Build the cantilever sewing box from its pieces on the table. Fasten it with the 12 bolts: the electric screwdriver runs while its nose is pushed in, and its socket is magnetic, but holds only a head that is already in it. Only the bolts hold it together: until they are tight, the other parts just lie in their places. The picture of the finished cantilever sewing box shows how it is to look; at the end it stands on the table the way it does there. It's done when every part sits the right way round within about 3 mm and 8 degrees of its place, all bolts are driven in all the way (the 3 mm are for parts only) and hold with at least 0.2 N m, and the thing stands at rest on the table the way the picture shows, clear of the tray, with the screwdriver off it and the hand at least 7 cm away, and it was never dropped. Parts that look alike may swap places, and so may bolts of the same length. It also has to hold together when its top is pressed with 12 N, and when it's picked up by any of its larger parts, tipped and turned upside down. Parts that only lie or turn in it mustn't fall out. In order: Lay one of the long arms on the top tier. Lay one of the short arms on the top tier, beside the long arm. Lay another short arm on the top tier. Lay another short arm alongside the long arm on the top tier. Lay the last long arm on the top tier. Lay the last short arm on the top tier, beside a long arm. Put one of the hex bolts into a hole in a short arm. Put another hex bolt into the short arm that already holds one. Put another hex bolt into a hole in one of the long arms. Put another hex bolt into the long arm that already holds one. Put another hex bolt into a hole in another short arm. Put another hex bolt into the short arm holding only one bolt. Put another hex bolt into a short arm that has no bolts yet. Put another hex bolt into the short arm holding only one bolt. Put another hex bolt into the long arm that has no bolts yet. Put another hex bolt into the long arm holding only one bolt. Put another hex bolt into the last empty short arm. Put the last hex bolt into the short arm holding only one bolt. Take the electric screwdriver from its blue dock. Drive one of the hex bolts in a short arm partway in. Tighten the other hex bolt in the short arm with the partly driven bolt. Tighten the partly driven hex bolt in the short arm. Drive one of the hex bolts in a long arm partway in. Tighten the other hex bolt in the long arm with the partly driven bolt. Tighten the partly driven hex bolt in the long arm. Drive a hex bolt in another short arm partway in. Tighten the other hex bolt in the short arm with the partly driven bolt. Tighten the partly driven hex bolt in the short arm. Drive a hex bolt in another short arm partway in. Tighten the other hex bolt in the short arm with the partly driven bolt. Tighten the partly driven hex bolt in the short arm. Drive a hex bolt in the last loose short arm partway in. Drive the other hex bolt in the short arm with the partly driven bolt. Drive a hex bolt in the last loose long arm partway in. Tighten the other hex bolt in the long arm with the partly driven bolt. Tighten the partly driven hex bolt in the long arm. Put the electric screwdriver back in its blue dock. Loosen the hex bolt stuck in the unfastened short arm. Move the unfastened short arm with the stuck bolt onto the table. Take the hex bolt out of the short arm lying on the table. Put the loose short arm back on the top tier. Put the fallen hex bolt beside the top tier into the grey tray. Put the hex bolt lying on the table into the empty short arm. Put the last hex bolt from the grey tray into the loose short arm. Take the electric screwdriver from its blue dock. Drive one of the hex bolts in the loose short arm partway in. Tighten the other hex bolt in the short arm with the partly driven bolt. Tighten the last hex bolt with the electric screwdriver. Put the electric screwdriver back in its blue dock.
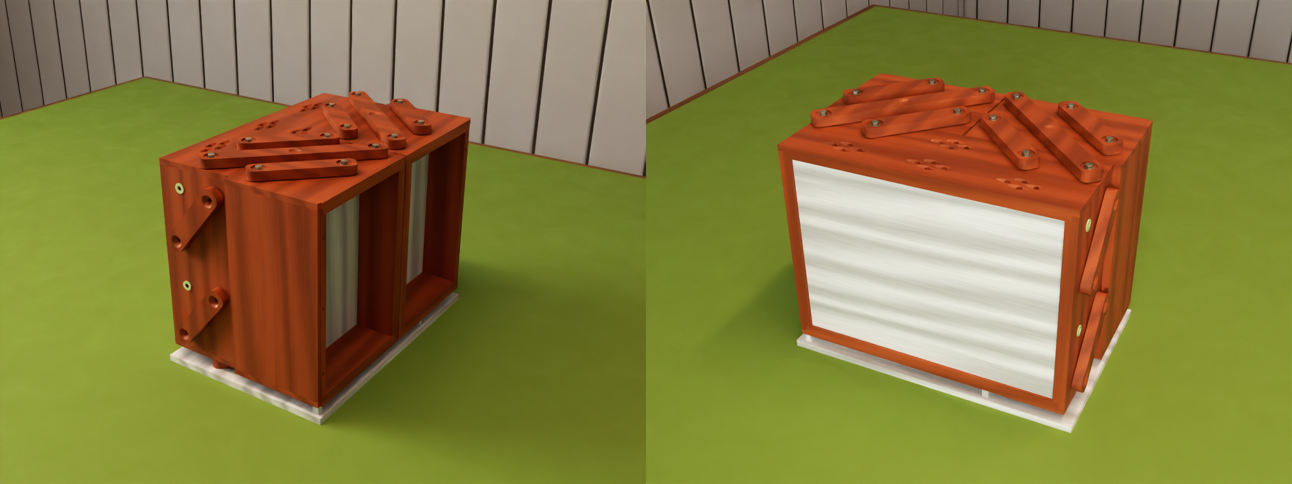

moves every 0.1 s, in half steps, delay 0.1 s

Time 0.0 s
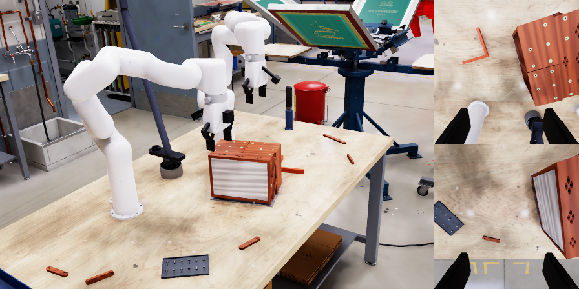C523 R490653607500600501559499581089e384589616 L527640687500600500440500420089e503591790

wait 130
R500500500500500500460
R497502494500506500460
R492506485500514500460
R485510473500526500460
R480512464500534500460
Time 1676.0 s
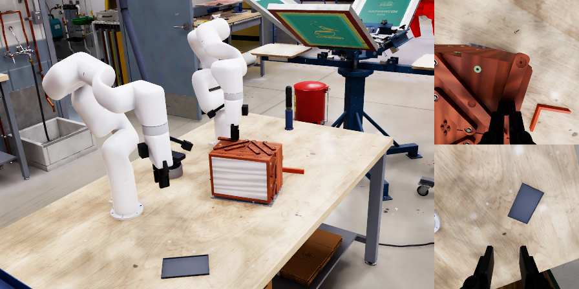C523 R446658557500600499544499410034e369591631 L505673677498600499515501599006e475589777

L500498498500480498500
hold
hold
hold
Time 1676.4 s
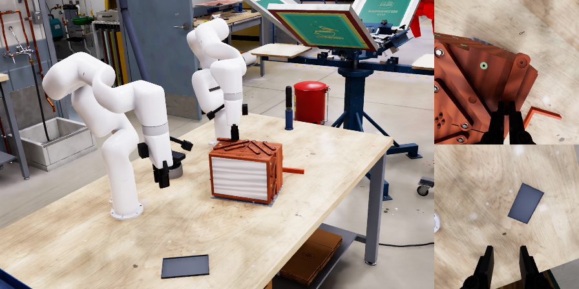C523 R446658557500600499544499410034e369591631 L505673677499600499504501600006e474590776

hold
hold
hold
hold
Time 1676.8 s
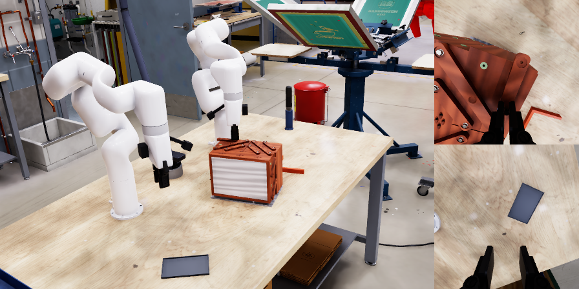C523 R446658557500600499544499410034e369591631 L505673677499600499504501600006e474590776

hold
hold
hold
hold
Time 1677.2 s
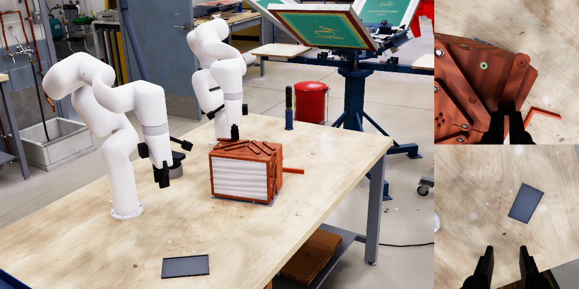C523 R446658557500600499544499410034e369591631 L505673677499600499504501600006e474590776

hold
hold
hold
hold
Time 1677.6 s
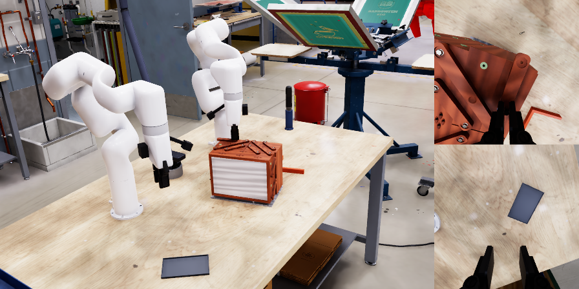C523 R446658557500600499544499410034e369591631 L505673677499600499504501600006e474590776

hold
hold
hold
hold
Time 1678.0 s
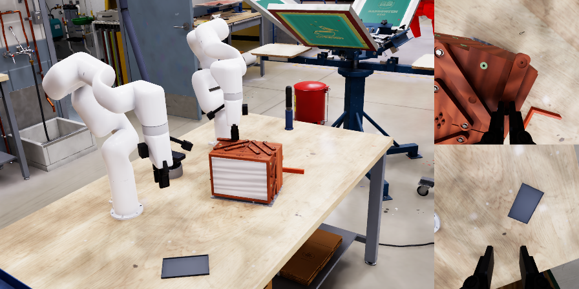C523 R446658557500600499544499410034e369591631 L505673677499600499504501600006e474590776

hold
hold
hold
hold
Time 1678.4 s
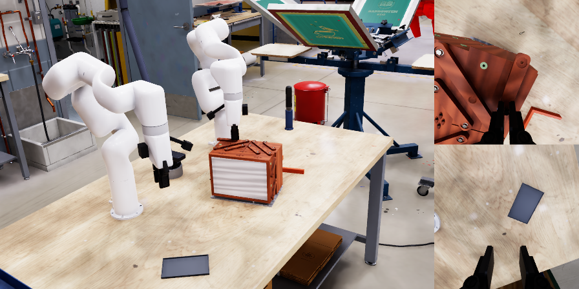C523 R446658557500600499544499410034e369591631 L505673677499600499504501600006e474590776

hold
hold
hold
hold
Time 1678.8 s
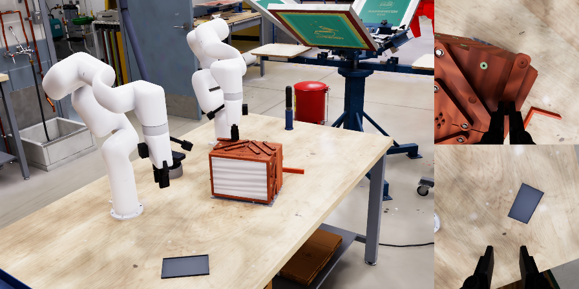C523 R446658557500600499544499410034e369591631 L505673677499600499504501600006e474590776

hold
hold
hold
hold
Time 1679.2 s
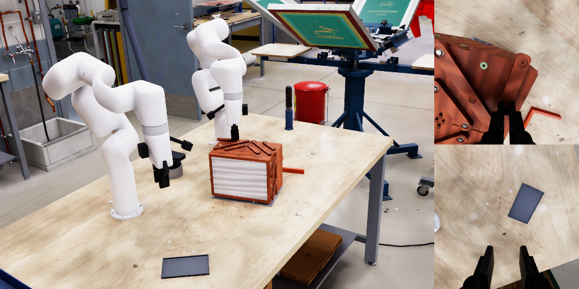C523 R446658557500600499544499410034e369591631 L505673677499600499504501600006e474590776

L500498498498496500500
L500498498498486500500
L500498498500476500500
L500498498500470500500
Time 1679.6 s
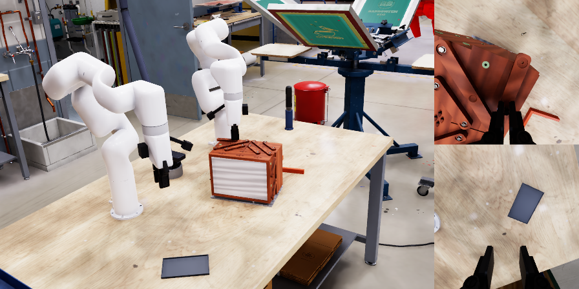C523 R446658557500600499544499410034e369591631 L505673677499600499498501600006e474590777

L500498498500466500500
L500498498498464500500
L500498498498466500500
L500498500500480500500
